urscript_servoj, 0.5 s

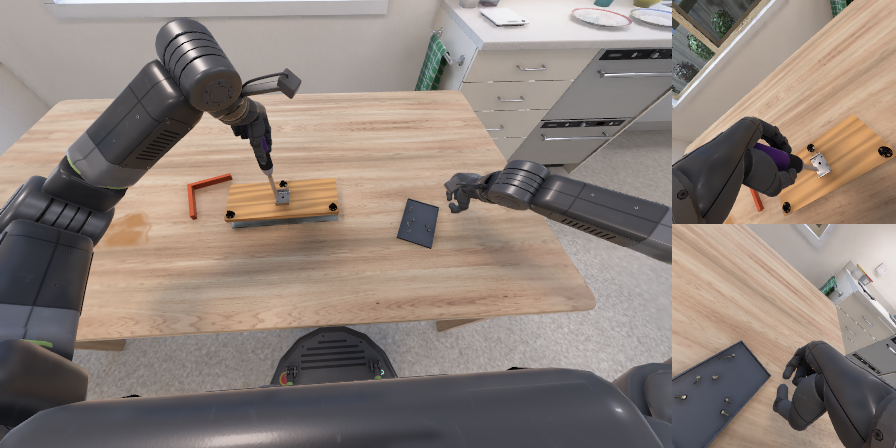R joints 70 75 -83 116 44 -57 62, 469 -345 56, 0 1 -100, 99 -11 0, 1, tips 18 35 107, 18 59 107, 6 43 74, -10 40 66, -22 39 59. L joints 77 32 -55 109 51 -104 59, 511 127 223, -7 1 -100, -100 -2 7, 22, tips 15 -27 124, 23 -63 124, 7 -67 124, -11 -43 56, -22 -42 51. Torso joints 244. Base. Head -3 53. Camera 108 -6 558, 53 -3 -85, -6 -100 0
servoj([1.2296, 1.3040, -1.4475, 2.0320, 0.7620, -0.9868, 1.0899]) # right
rq_move(252) # right
set_thumb([0.018, 0.035, 0.107]) # right
set_index([0.018, 0.059, 0.107]) # right
set_middle([0.006, 0.043, 0.074]) # right
set_ring([-0.010, 0.040, 0.066]) # right
set_little([-0.022, 0.039, 0.059]) # right
servoj([1.3462, 0.5648, -0.9572, 1.9025, 0.8848, -1.8215, 1.0311]) # left
rq_move(195) # left
set_thumb([0.015, -0.027, 0.124]) # left
set_index([0.023, -0.063, 0.124]) # left
set_middle([0.007, -0.067, 0.124]) # left
set_ring([-0.011, -0.043, 0.056]) # left
set_little([-0.022, -0.042, 0.051]) # left
set_torso([0.244])
set_base([0.000, 0.000, 0.0000])
set_head([-0.0590, 0.9224])

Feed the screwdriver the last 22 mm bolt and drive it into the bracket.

rq_move(253) # right
set_index([0.018, 0.059, 0.108]) # right
set_ring([-0.010, 0.041, 0.065]) # right
servoj([1.3478, 0.5641, -0.9564, 1.9021, 0.8858, -1.8233, 1.0308]) # left
rq_move(236) # left
set_thumb([0.015, -0.048, 0.118]) # left
set_index([0.022, -0.055, 0.121]) # left
set_middle([0.007, -0.057, 0.120]) # left
set_ring([-0.010, -0.042, 0.056]) # left
set_base([0.000, 0.000, -0.0002])
